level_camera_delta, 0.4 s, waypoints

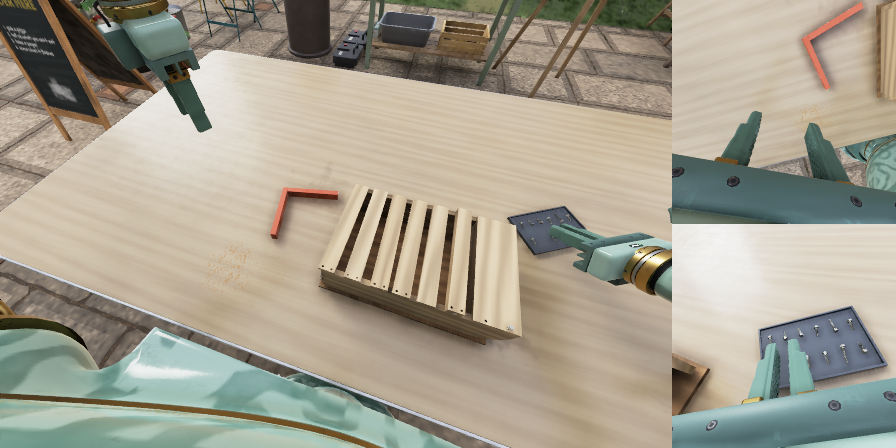R 444 409 249, -14 56 82, 98 0 18, 11. L -215 216 339, 0 100 -1, 67 -1 -74, 49. Base. Head 18 57. Camera 461, 0 84 55, 100 0 0

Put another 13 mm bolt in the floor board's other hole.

R501505501501500500500 L500500500 B500501500
